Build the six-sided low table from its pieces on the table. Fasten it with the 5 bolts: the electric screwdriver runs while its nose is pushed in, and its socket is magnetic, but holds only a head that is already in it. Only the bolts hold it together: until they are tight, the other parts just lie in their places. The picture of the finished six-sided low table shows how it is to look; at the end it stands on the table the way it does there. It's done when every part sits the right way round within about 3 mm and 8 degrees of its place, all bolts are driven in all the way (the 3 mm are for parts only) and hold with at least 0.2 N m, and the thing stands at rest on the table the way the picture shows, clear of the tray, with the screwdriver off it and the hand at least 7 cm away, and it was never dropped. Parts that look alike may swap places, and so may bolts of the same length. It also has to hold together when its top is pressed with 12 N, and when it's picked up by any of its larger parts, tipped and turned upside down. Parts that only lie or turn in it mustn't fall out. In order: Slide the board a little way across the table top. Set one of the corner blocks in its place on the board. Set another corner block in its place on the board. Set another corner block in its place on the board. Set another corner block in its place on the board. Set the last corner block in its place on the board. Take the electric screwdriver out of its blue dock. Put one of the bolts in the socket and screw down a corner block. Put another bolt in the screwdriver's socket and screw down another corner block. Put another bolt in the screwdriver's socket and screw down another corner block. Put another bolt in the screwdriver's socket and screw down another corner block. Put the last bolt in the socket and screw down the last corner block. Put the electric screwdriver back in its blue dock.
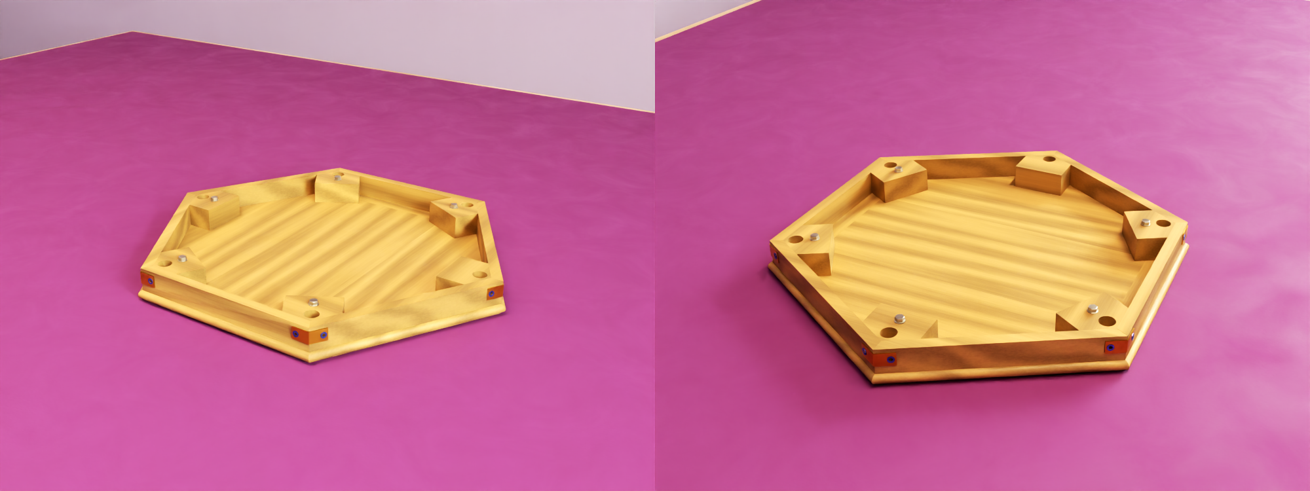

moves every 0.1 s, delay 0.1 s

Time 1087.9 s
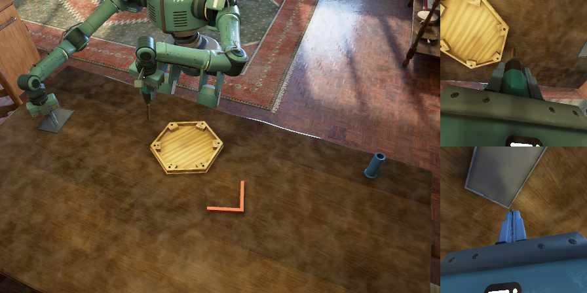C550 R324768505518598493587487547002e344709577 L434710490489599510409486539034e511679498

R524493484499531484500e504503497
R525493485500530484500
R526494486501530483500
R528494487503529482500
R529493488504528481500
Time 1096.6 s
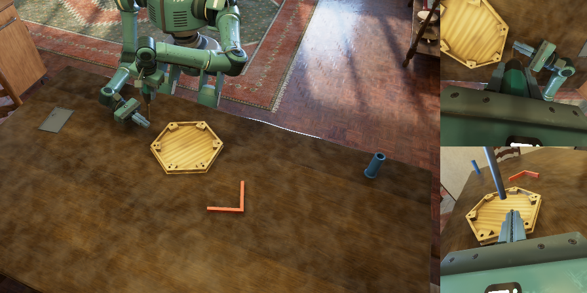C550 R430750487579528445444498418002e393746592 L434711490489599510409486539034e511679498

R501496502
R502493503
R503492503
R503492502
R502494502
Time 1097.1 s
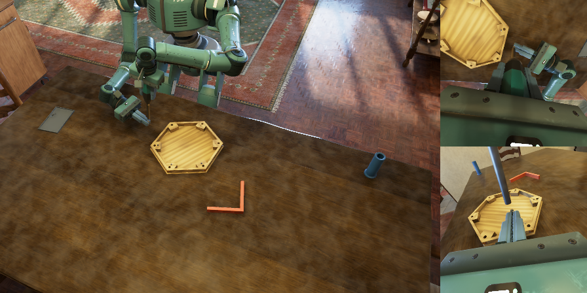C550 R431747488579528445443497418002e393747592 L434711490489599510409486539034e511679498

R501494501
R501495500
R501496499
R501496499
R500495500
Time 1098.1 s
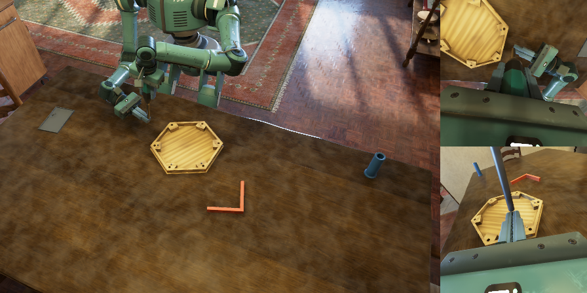C550 R432744489579529445443498418002e393746592 L434710490489599510409486539034e511679498

R501494499
R501495500
R501495500
R501495500
R501496500
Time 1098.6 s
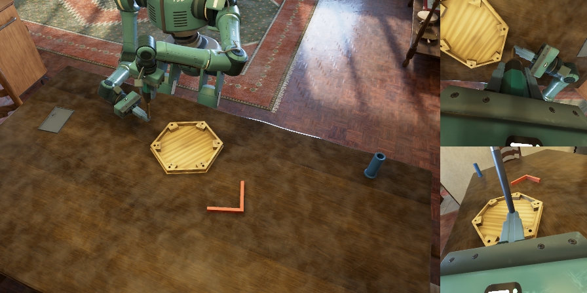C550 R432742488579529445444498418000e393746591 L434710490489599510409486539034e511679498

hold
hold
R500498500
R500500500
R500501500
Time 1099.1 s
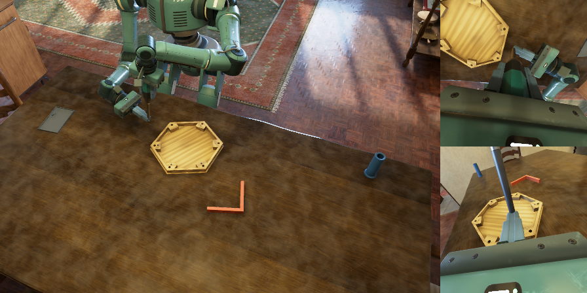C550 R432742488578529445443498418000e393746591 L434709490488599510409485539033e511679498

R500502500
hold
R500501501
hold
hold
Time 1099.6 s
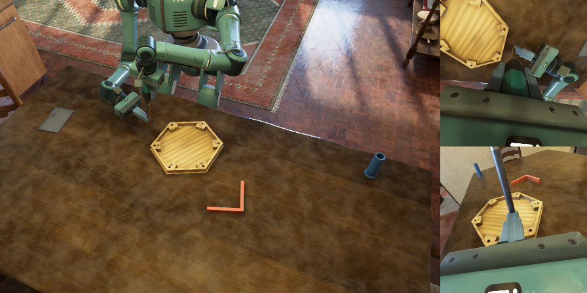C550 R432743488579528445444498418000e393746592 L434710490489599510409486539034e511679498

hold
hold
hold
hold
hold
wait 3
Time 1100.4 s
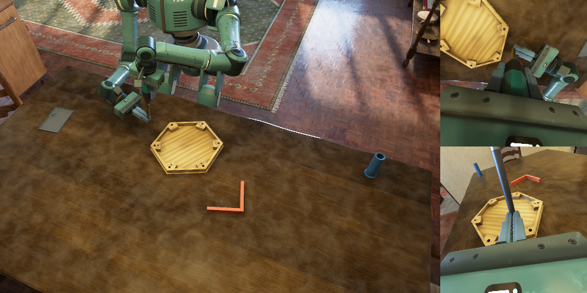C550 R432743488579528445444498418002e393746592 L434710490489599510409486539034e511679498

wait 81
R500498500500500500514
R500499500
hold
hold
hold
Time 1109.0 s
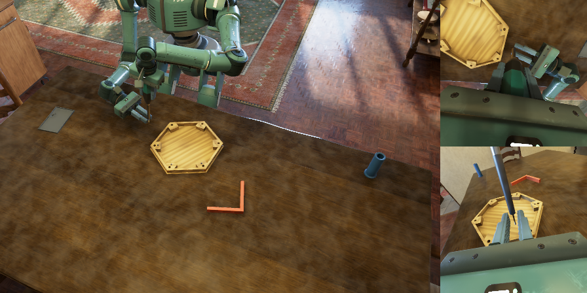C550 R432743488579528445444497418016e393746592 L434711490489599510409486539034e511679498

hold
R500502501
R498502501
R496501503
R492499505
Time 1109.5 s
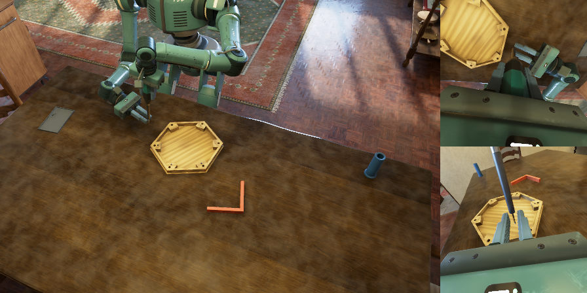C550 R431743489579528445444498418016e393746592 L434711490489599510409486539034e511679498

R489497507
R487496508 L505499500
R487496508 L511499499500499499500
R490497507 L521499499499497498500
R494498505 L529498498499496498500
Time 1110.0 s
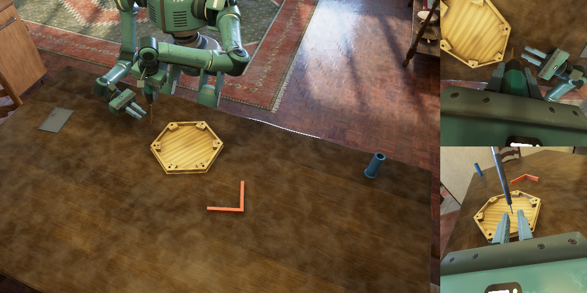C550 R426742492579529445443498418016e390747594 L437711490490599510408487538034e513679499

R501499503501500501500 L540499497499495497500e535493506
R509500500502500503500 L547501496499494496500e542489509
R520503497503500505500 L551503496499494496500
R528506496504500507500 L552505496499494496500
R536507495505500508500 L553507496498494496500
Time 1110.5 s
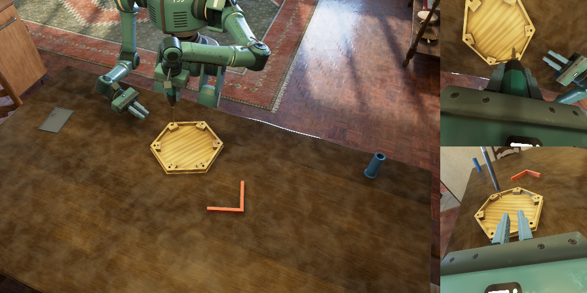C550 R430743492577534446444498417016e390748594 L459712488494600506405493529034e531677502

R541511495506500510500 L552511497498494496500
R544514494507500511500 L550514497498494496500
R544516494507500511500e508492485 L549516496498494496500
R543519495507500511500e504491484 L543518497499495496500
R540523495507500510484e502490482 L535519497499495497500
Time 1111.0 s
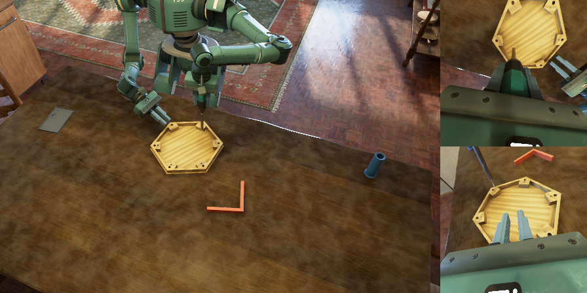C550 R452750489569554452444497417016e397745588 L485719486501600502402500518034e551678514

R537526495506500509500e503491481 L525518499499497498500
R533527495505500509500e503490481 L517515499499498499500
R527527497504500507500 L509510500
R520525498503500505500e509494491 L503507500
R513524500503500503500e501495493
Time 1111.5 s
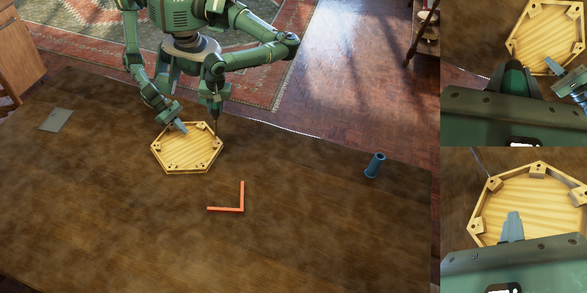C550 R468763487561567457445496417000e400740579 L495727485503600501401503514034e560679521

R506521500 L499500500
R501518500e497500499
R500513501500500500500 L500499500
R499509500
R500506500
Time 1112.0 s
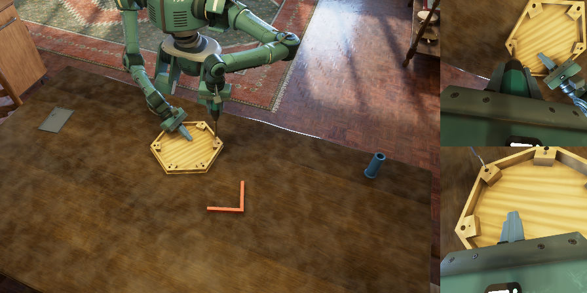C550 R472773487559570459445497417000e400739577 L495728485503600501401503514034e560679521

hold
R500504500
hold
R499505501
hold
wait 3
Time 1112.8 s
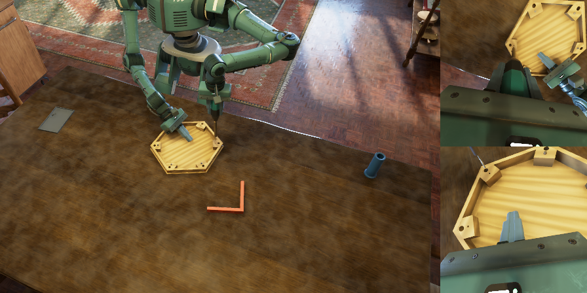C550 R472774487559569458445496417000e400739577 L495728486503600501401503514034e560679521

hold
hold
hold
hold
hold
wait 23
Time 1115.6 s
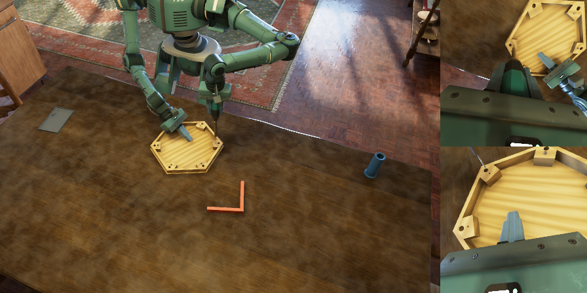C550 R472774487559569458445496417000e400739577 L495728486503600501401503514034e560679521

hold
hold
hold
hold
hold
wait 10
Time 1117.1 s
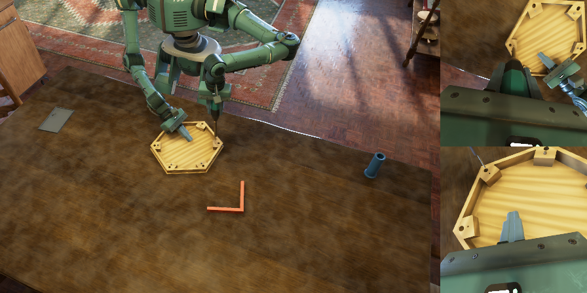C550 R472774487559569458445496417000e400739577 L495728486503600501401503514034e560679521

hold
hold
hold
hold
hold
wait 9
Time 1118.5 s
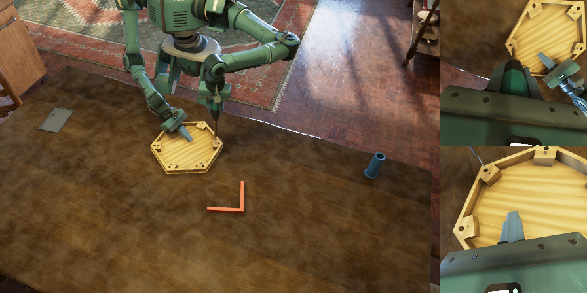C550 R472774487559569458445496417000e400739577 L495728486503600501401503514034e560679521

L500500500
L500502499
L500504499
L499506499
L500506499
L500506499
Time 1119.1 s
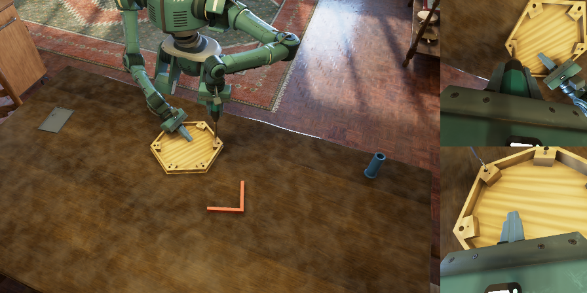C550 R472774487559569458445496417000e400739577 L495730485503600501401503514034e560680521

L500504499
L500503500
L500502500
hold
L500501500
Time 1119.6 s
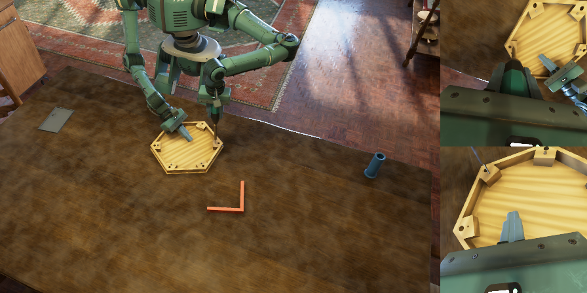C550 R472774487559569458445496417000e400739577 L495732485503600501401503514034e560680521

hold
hold
hold
hold
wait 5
L500501499
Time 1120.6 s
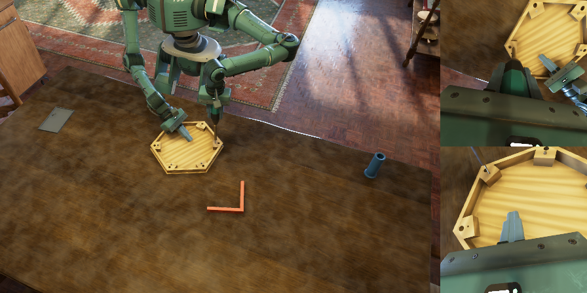C550 R472774487559569458445496417000e400739577 L495733485503600501401503514034e560681521

L500503499
L500505499
L500505500
L500505500
L501505500
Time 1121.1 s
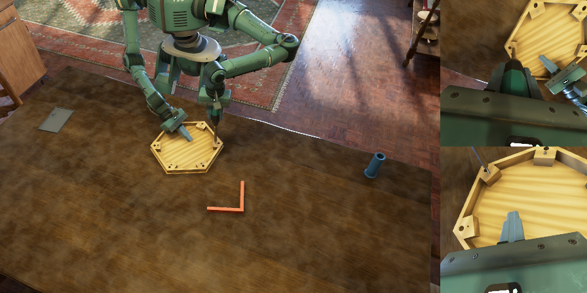C550 R472774487559569458445496417000e400739577 L495735485503600501401503514034e560681521

L501505499
L500506499
L500506500
L500506500
hold
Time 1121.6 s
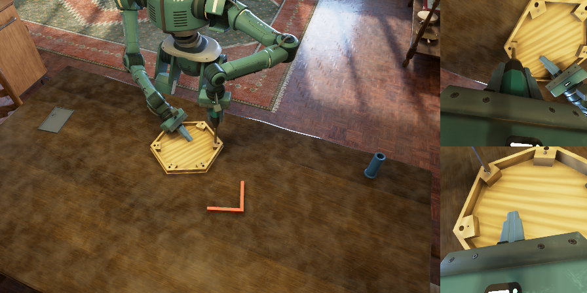C550 R472774487559569458445496417000e400739577 L495737485503600501401503514034e560682521

hold
L500505500
hold
hold
L501505500
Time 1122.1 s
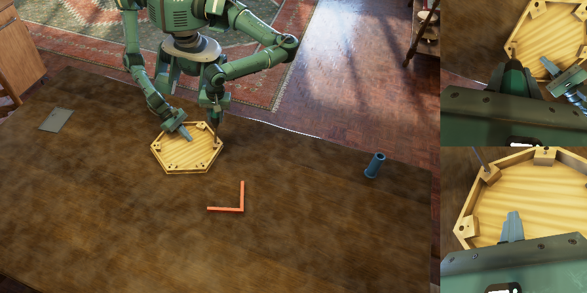C550 R472774487559569458445496417000e400739577 L495738485503600501401503514034e559682521

hold
hold
hold
L500505500
hold
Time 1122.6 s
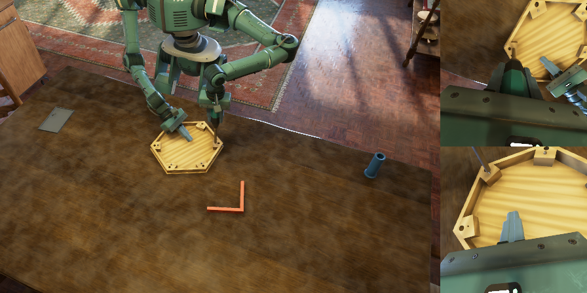C550 R472774487559569458445496417000e400739577 L495738485503600501401503514034e560682521

hold
L501505500
hold
hold
L500505500
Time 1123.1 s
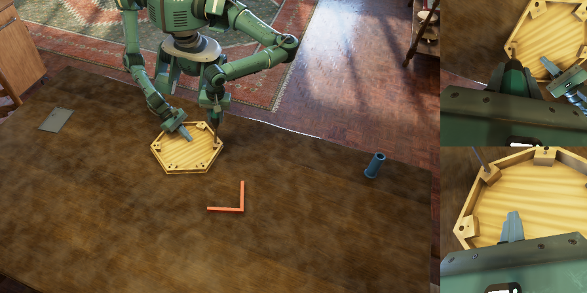C550 R472774487559569458445496417000e400739577 L495738485503600501401503514034e560682521

hold
hold
L501505500
hold
L501505500
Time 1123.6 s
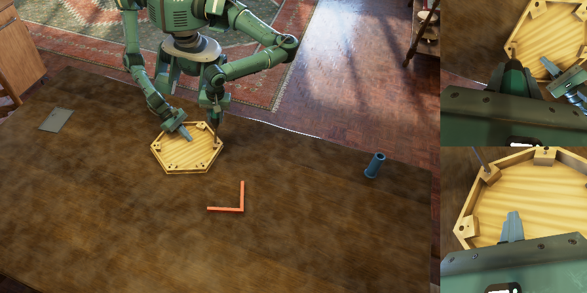C550 R472774487559569458445496417000e400739577 L495738485503600501401503514034e559682521

hold
hold
L500505500
hold
L501506500
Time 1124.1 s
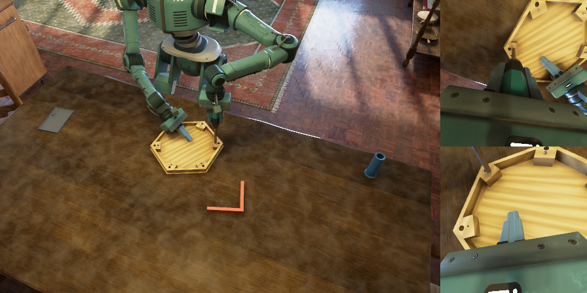C550 R472774487559569458445496417000e400739577 L495739485503600501401503514034e560682521

L501505500
hold
hold
L500505500
hold
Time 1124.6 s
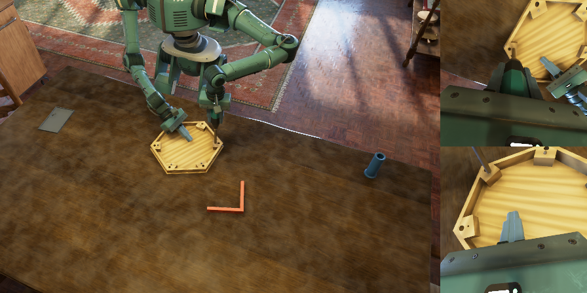C550 R472774487559569458445496417000e400739577 L495739485503600501401503514034e560682521

hold
L501505500
hold
L501506500
hold
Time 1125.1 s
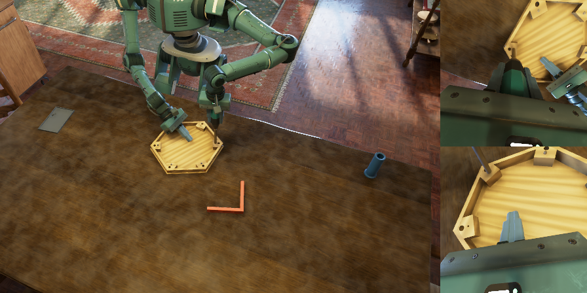C550 R472774487559569458445496417000e400739577 L495739485503600501401503514034e560682521

hold
hold
hold
hold
hold
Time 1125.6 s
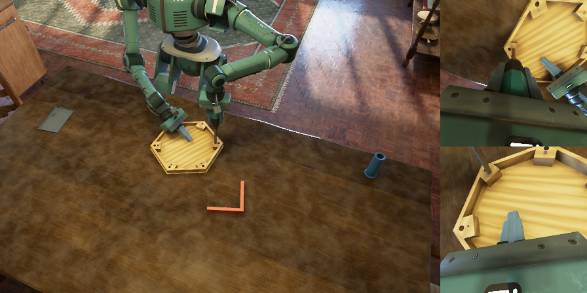C550 R472774487559569458445496417000e400739577 L495739485503600501401503514034e560682521

hold
hold
L500505500
hold
hold
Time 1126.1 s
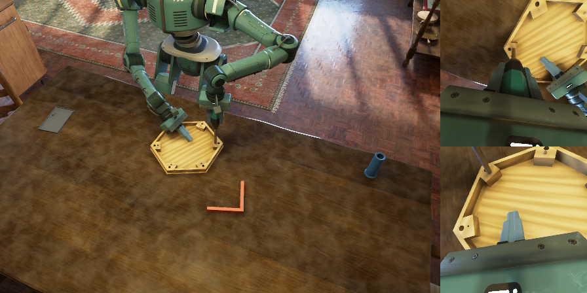C550 R472774487559569458445496417000e400739577 L495739485503600501401503514034e560682521

L501505500
hold
hold
L500505500
hold
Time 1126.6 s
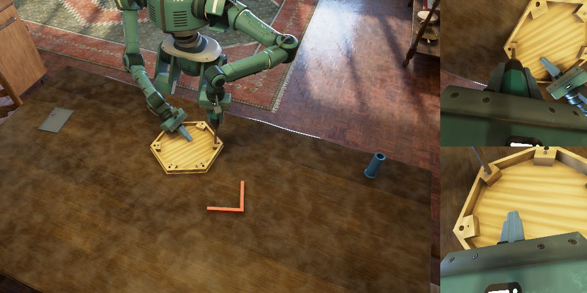C550 R472774487559569458445496417000e400739577 L495739485503600501401502513034e560682521

hold
hold
L501506499
hold
hold
hold
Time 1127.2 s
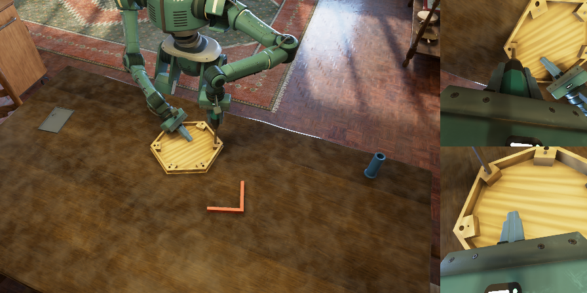C550 R472774487559569458445496417000e400739577 L495740485503600502401503514034e559682521

hold
hold
Le494547506
hold
L502506500
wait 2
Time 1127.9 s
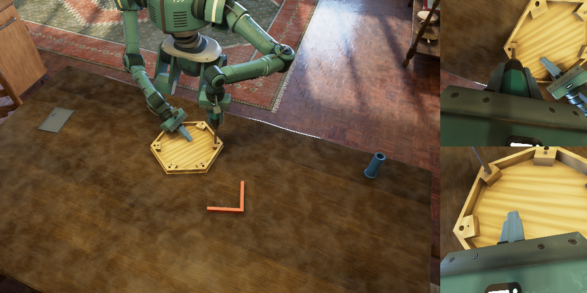C550 R472774487559569458445496417000e400740577 L495740485503600501401503514034e558694522

hold
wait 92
L500504500
L501503500
L501499500
L501495500
